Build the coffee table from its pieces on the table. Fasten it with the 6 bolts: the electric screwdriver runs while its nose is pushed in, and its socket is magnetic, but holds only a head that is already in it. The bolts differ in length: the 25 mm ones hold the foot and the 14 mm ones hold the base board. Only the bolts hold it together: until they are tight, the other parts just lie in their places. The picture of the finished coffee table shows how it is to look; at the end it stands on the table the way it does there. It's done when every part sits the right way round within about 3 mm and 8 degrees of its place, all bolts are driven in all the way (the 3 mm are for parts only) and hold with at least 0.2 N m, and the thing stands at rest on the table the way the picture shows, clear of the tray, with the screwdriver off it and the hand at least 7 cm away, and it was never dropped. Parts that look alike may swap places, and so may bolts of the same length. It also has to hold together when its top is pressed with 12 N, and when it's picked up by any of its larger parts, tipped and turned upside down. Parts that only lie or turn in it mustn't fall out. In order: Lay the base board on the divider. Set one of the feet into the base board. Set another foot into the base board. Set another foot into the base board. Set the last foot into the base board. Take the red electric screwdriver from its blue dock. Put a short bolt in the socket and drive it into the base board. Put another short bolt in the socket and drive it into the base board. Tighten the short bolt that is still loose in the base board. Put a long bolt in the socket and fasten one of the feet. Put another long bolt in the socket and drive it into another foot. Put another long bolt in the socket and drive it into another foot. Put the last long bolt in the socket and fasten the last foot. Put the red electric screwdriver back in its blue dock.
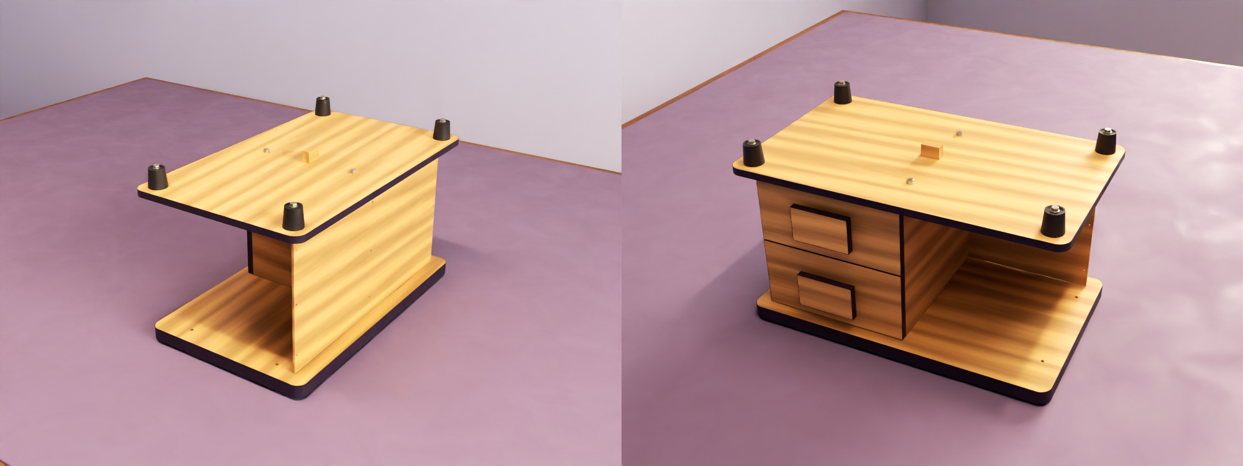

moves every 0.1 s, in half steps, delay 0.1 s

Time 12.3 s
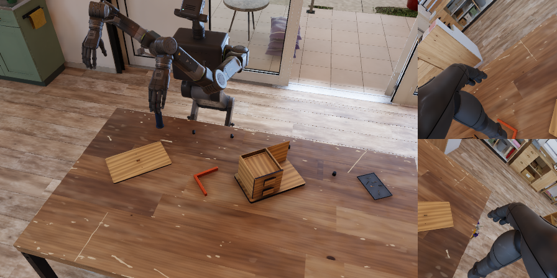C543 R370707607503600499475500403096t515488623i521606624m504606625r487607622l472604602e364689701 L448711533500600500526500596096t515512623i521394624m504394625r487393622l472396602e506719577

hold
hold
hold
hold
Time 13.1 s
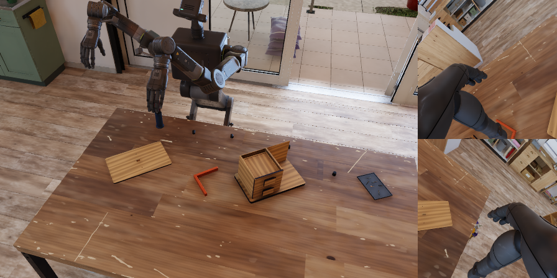C543 R369707607503600499475500403096t515488623i521606624m504606625r487607622l472604602e363689702 L446711533500600500526500596096t515512623i521394624m504394625r487393622l472396602e504718577

hold
hold
hold
hold
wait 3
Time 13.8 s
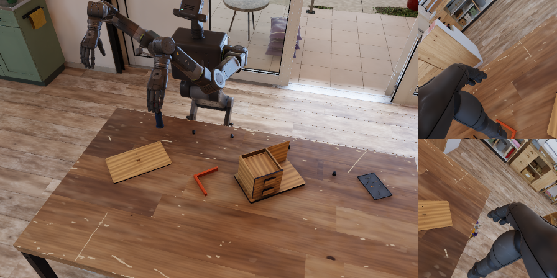C543 R369707607503600499475500403096t515488623i521606624m504606625r487607622l472604602e363689702 L447711533500600500526500596096t515512623i521394624m504394625r487393622l472396602e504718577

Li499500500m500505500r500501500
Li497500500m500529496r500518501l500505503
Li496500500m501553477r501547490l503533506
Li495500500m502552460r502562461l507560489
Lm502531456r502544450l507557460
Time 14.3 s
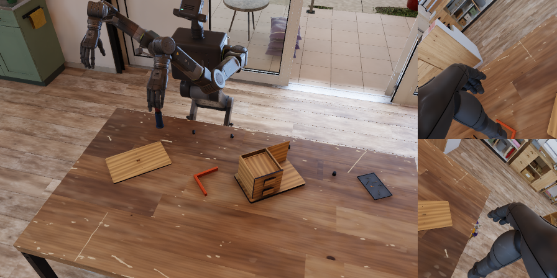C543 R369707607503600499475500403096t515488623i521606624m504606625r487607622l472604602e363689702 L447711533500600500526500596076t515512623i517395624m505446603r488442609l476432608e504718577

Lm501511472r502517458l502529455
Lr501502480
Lm500500496l500499489
Ll501500495
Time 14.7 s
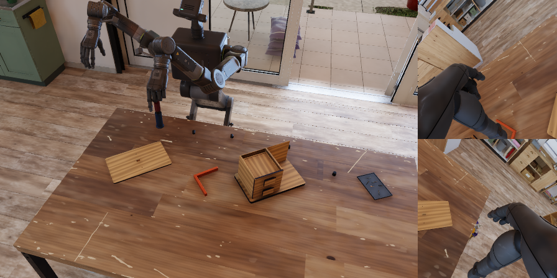C543 R369707607503600499475500403096t515488623i521606624m504606625r487607622l472604602e363689702 L447711533500600500526500596072t515512623i515395624m506456575r490460567l478461562e504718577

Lm500500499r500500499l501500497
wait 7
Lt500498501i500506502
L499504496500504500500t500493502i500513502
L494514489500508500500t500488501i500516501e511498496
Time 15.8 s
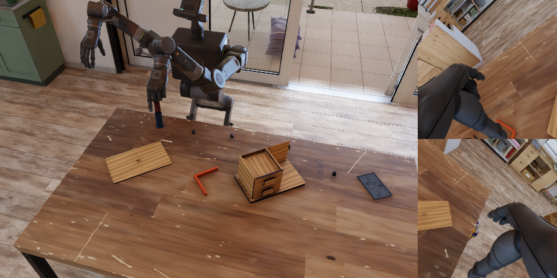C543 R369707607503600499475500403096t515488623i521606624m504606625r487607622l472604602e363689702 L447711533500600500527500596069t515511623i515398625m506457574r490460566l479461560e504719577

L483536475500516500500t500487501i500512500e521500492
L472552461500526500500i500509500e524502489
Re500504500 L463570456500532502500i500511500e520506490
L459582457500536502500i500511500e513510493
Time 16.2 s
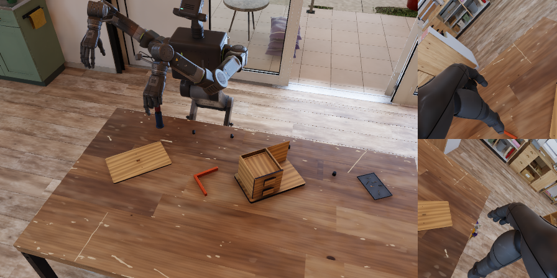C543 R369708607503600499475500403096t515488623i521606624m504606625r487607622l472604602e363690701 L441723526501600501542499591044t515496626i515417626m506457574r490460566l479461560e509719575

L456580464498538502500t500498498i500511500e507506496
L457592470498536502500t500493499i500505500e500514498
L455594476498534502500t500490500i500506500e490516502
L450592485498534502500t500489500e481514506
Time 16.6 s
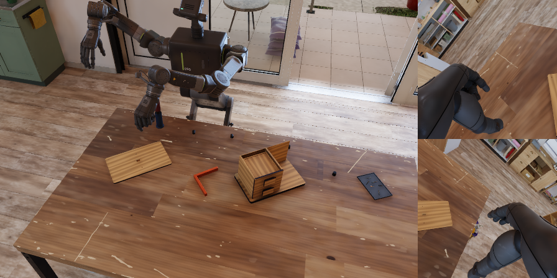C543 R369707607503600499475500403096t515488623i521606624m504606625r487607622l472604602e363688702 L431741519501600500564499577033t515490624i515426626m506457574r490460566l479461560e509721575

L453600497500532502500t500489500e478522504
L456598507500530502500t500490500e483526505
L461598520498526502500t500493499i501509498r500500499e489528504
L465598529498524502500t501480495i503523493m500500497r500500497l500500498e493530504
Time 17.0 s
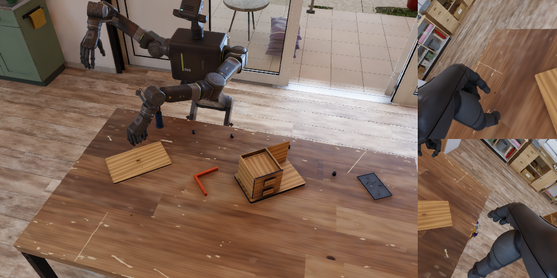C543 R369707607503600499475500403096t515488623i521606624m504606625r487607622l472604602e363689702 L423760519501600500578499563021t515479625i515429626m506457574r490460566l479461560e505726576

L469596541500522502500t500499500i500499500m500500501r500501500l501500500
L474598552500518500500m500500501r500500501l500500501
L475588560500514500500i498486503e509546496
L480584563500512502500
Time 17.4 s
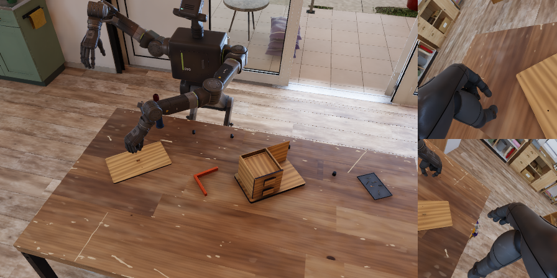C543 R369707607503600499475500403096t515488623i521606624m504606625r487607622l472604602e363689702 L415782529501600500587499550017t515476624i516431625m506457574r490460566l479461560e506735576

L483580569500512502500
L486572572500510502500
L489568569500506500500
L493566567500504500500
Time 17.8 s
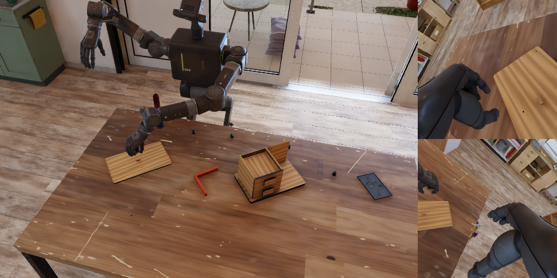C543 R369707607503600499475500403096t515488623i521606624m504606625r487607622l472604602e363689702 L412797542500600500590500544019t515477624i515430625m506457574r490460566l478461560e509744576

L496548552
L499528535
L499512516
hold
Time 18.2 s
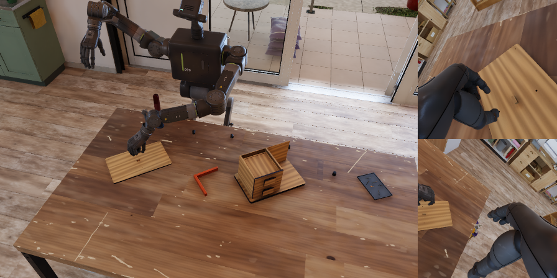C543 R369707607503600499475500403096t515488623i521606624m504606625r487607622l472604602e363689702 L411806551500600500590500543019t515477624i515430625m506457574r490460566l478461560e509748576

L502498502
hold
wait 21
L500502502
L499510504
